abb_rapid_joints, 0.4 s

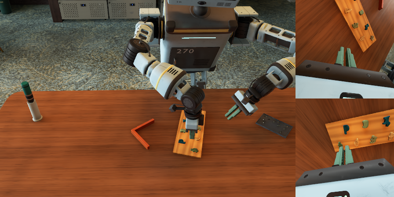R joints 127 15 -113 71 -72 69 -26, 600 -74 81, -1 9 -100, -98 22 3, 6. L joints 121 48 -108 109 -73 46 -8, 480 120 78, -1 -55 -83, -85 -44 30, 8. Torso joints 370. Base. Camera 1353 -278 893, -78 1 -63, 2 100 0
T_ROB_R: MoveAbsJ [127.3,14.7,-113.3,71.0,-71.6,68.7,-26.1], vmax, fine, tool0;
T_ROB_R: g_MoveTo 6.2;
T_ROB_L: MoveAbsJ [121.2,48.0,-107.7,109.2,-72.6,46.0,-8.2], vmax, fine, tool0;
T_ROB_L: g_MoveTo 8.2;
Set_torso [370.2];
Set_base [0.0,0.0,0.0];

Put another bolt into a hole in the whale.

T_ROB_R: MoveAbsJ [125.0,9.8,-115.4,62.0,-73.0,71.1,-26.8], vmax, fine, tool0;
T_ROB_R: g_MoveTo 0.2;
T_ROB_L: MoveAbsJ [125.4,53.5,-111.3,109.4,-72.1,52.1,13.5], vmax, fine, tool0;
T_ROB_L: g_MoveTo 9.1;
